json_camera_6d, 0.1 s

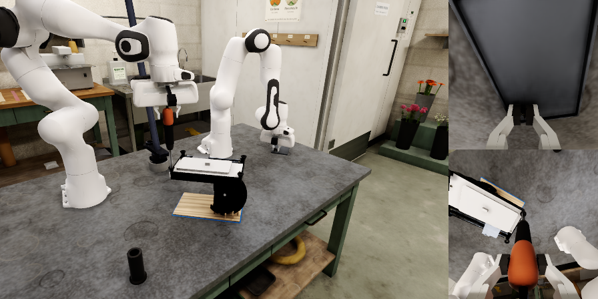R -183 -113 866, -1 92 38, -93 13 -33, 34. L 307 -3 1580, -2 92 40, 85 23 -47, 6. Camera 649, 2 -91 -41
{"right": {"position": [-0.183, -0.113, 0.866], "rotation": [0.356, 0.359, -0.863, -0.935, 0.129, -0.332], "gripper": 0.034}, "left": {"position": [0.307, -0.003, 1.580], "rotation": [0.523, -0.333, 0.785, 0.852, 0.225, -0.472], "gripper": 0.006}}

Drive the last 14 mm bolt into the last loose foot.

{"right": {"position": [-0.184, -0.111, 0.866], "rotation": [0.356, 0.360, -0.863, -0.935, 0.127, -0.332], "gripper": 0.000}, "left": {"position": [0.307, -0.003, 1.580], "rotation": [0.523, -0.333, 0.785, 0.852, 0.225, -0.472], "gripper": 0.000}}
